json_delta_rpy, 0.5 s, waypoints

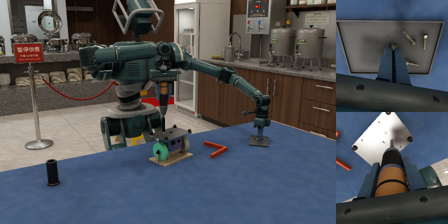R 424 -57 289, 0 0 -100, -26 -97 0, 37. L 477 488 15, 0 -1 -100, -51 86 -1, 3. Base. Camera 1632 -723 590, -84 48 -26, 50 87 -1

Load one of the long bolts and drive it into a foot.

{"right": {"position": {"x": 0.0, "y": 0.1, "z": -6.1}, "rotation": {"roll": -0.1, "pitch": 0.0, "yaw": 0.0}, "grip": 0.28}, "left": {"position": {"x": -0.2, "y": 0.0, "z": -1.0}, "rotation": {"roll": -0.2, "pitch": -0.1, "yaw": 0.0}, "grip": 0.03}, "base": {"forward": -0.2, "left": 0.1, "turn_left": 0.0}}
